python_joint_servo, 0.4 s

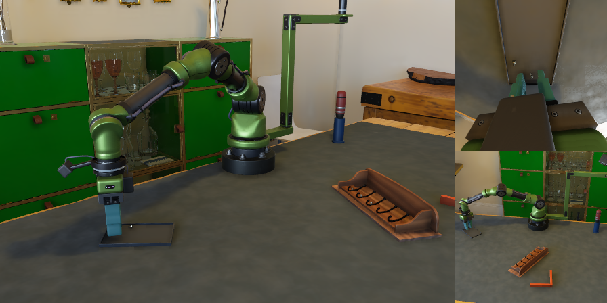R joints 62 59 -27 63 5 76 -171, 135 -541 24, 0 0 -100, 88 -48 0, 26. Camera 920 -933 443, -71 65 -29, 68 74 0
arm.servo_j([1.084, 1.027, -0.478, 1.093, 0.081, 1.321, -2.991])
arm.gripper.move(0.026)

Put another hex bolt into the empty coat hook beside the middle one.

arm.servo_j([1.084, 1.037, -0.477, 1.095, 0.090, 1.309, -2.974])
arm.gripper.move(0.011)
